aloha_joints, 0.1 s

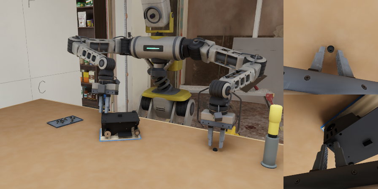R joints 94 28 -106 105 -104 69 -113, 455 -68 95, 24 6 -97, -23 97 0, 16. L joints 50 72 -63 94 78 -80 20, 408 421 28, -1 0 -100, -1 -100 0, 28. Torso joints 363. Base. Camera 1280 602 418, -84 -48 -23, -50 87 0
[0.866, 1.261, -1.096, 1.645, 1.356, -1.389, 0.344, 0.25, 1.641, 0.492, -1.857, 1.835, -1.814, 1.202, -1.969, 0.14, 0.363, 0.000, 0.000, 0.000]

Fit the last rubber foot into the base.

[0.860, 1.257, -1.098, 1.639, 1.352, -1.380, 0.343, 0.25, 1.641, 0.492, -1.856, 1.835, -1.814, 1.202, -1.969, 0.11, 0.363, 0.000, 0.000, 0.000]
